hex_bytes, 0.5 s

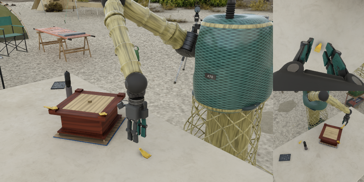R -5 567 920, 0 100 0, 62 0 79, 42. Base. Camera 661, 0 37 93, 100 1 0

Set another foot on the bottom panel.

6CB86FA6480D80A8CCA11800800800
